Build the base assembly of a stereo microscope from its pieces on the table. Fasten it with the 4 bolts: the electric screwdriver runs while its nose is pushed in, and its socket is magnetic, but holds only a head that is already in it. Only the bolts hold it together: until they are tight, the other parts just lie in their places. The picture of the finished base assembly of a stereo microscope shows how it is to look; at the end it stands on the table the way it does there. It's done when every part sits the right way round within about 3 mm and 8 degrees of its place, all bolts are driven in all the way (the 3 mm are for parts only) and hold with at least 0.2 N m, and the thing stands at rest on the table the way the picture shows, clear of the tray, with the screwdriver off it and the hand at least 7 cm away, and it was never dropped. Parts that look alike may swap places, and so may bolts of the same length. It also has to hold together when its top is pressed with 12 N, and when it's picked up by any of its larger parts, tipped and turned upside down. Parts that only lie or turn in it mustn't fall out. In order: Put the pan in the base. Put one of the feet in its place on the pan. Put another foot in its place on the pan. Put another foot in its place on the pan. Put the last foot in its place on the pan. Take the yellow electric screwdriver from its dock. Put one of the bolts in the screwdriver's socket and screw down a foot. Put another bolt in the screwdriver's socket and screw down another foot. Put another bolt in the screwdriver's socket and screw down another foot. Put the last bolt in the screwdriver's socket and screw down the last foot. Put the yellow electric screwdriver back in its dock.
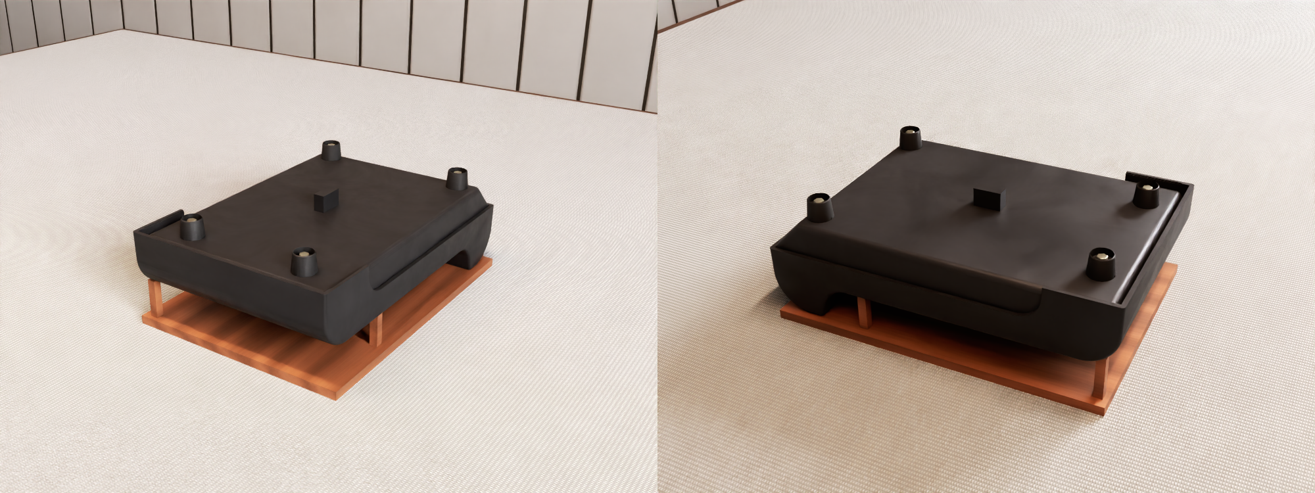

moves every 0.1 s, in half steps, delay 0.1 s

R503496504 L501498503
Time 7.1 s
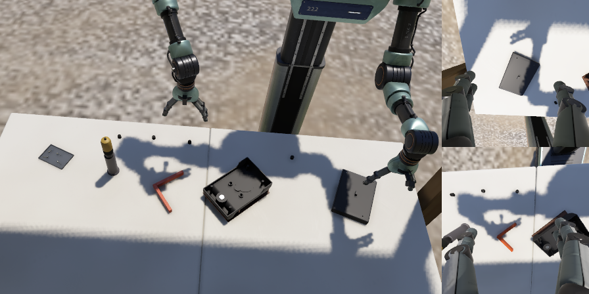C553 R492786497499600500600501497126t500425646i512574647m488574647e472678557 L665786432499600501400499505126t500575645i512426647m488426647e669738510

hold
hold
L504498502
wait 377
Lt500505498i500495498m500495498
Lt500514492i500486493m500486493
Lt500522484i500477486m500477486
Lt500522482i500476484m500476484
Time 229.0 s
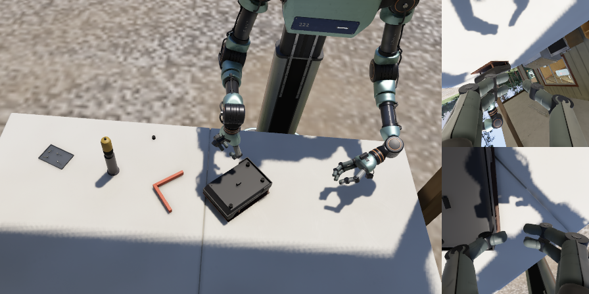C553 R528825487501600502433499574024t500479630i512520631m488520630e525769566 L638819455415530456526452416023t500521645i512481646m488481646e685772555

R400506545502504496500
R399510546501506498500
R402516545500508500500
R405522545498510499500
R405524545497510501500
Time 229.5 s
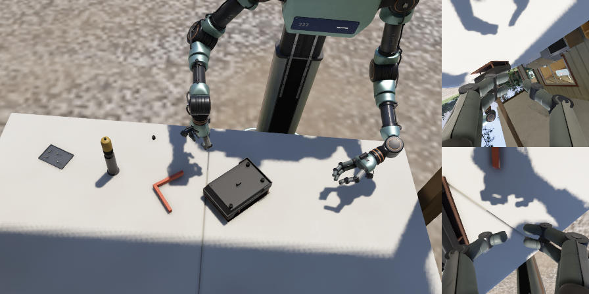C553 R504827498503600504436499577024t500479630i512520631m488520630e503756574 L638819455415530456526452416023t500521645i512481646m488481646e685772555

R407526544497512501500
R409530544496512503500
R409534544496512503500
R407536544498514504500
R415530536498512504500
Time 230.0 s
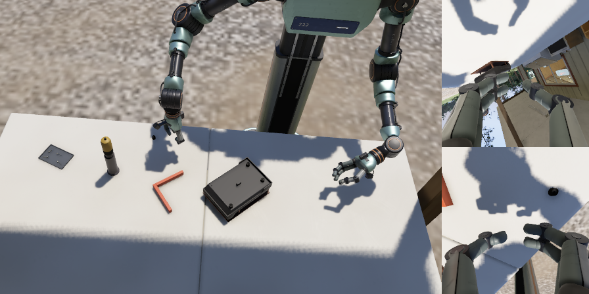C553 R475837510502600501446501584024t500479630i512520631m488520630e490742578 L638819455415530456526452416023t500521645i512481646m488481646e685772555

R429524532496510503500
R448516524496508503500
R468508515
R488502507499502502500
hold
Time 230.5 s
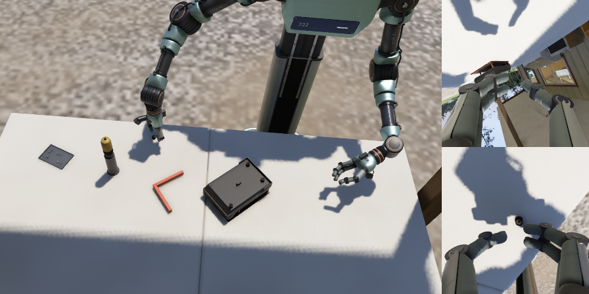C553 R460842516501600499452501588024t500479630i512520631m488520630e489742578 L638819455415530456526452416023t500521645i512481646m488481646e685772555

R501498503
hold
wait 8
Rt500501500i500499500m500499500
R500504500501500503500
R498514499t500502500i500498500
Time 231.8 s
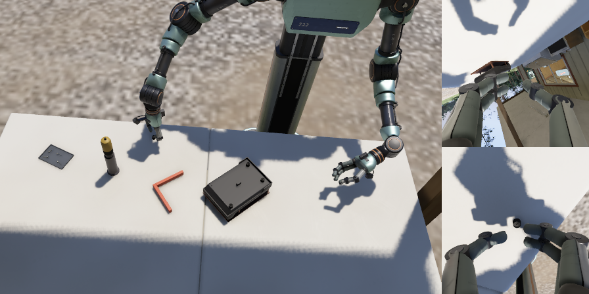C553 R460843517501600499453501588023t500479630i512520631m488520630e489742578 L638819455415530456526452416023t500521645i512481646m488481646e685772555

R498520499t500502499
R498520499t500503498i500497499m500498499
R500518500t500504498m500497499
R499512502i500497499m500497499
R501508503i500498499m500497499
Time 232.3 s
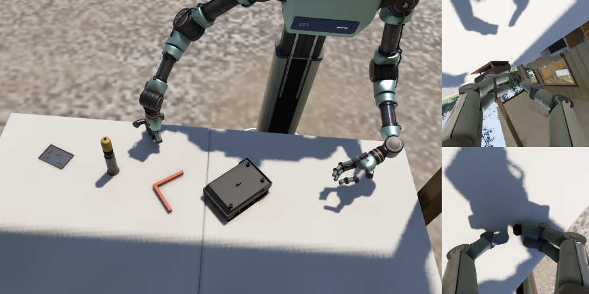C553 R459848516500600499453500588018t500483628i512517630m488518630e492746574 L638819455415530456526452416023t500521645i512481646m488481646e685772555

R502504501t500502499i500498499
Rt500498502i500501501m500500501
hold
R501498503t500499502i500500501m500500501
Rt500501500
Rt500503498i500497499m500498499
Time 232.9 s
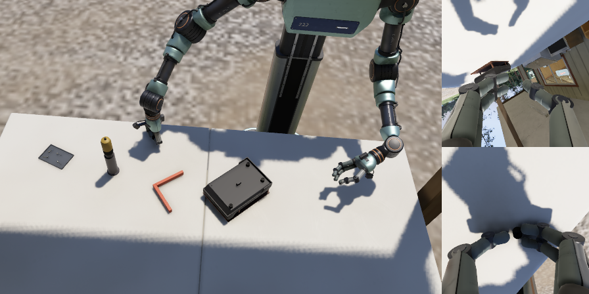C553 R459850516500600499453500588016t500483629i512516630m488516630e493748573 L638819455415530456526452416023t500521645i512481646m488481646e685772555

Rt500505498i500496499m500497499
Ri500497499
hold
Ri500498499m500498499
hold
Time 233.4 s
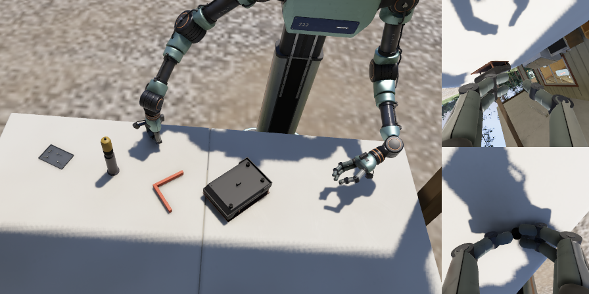C553 R459850516500600499453500588008t500488628i512513630m488513629e493748573 L638819455415530456526452416023t500521645i512481646m488481646e685772555

Rt500502500m500498500
Ri500497499
hold
Rt500502499i500496499m500498500
hold
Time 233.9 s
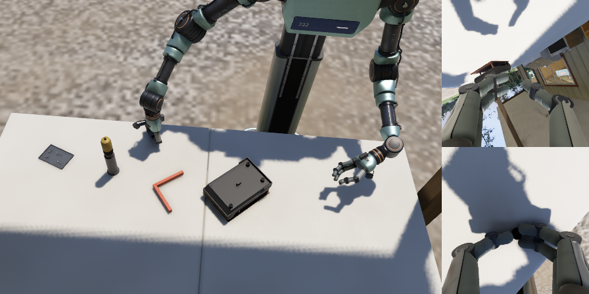C553 R459849516500600499453500588006t500488628i512513630m488511629e493748573 L638819455415530456526452416023t500521645i512481646m488481646e685772555

Rt500503499
hold
Ri500496499m500499500
hold
hold
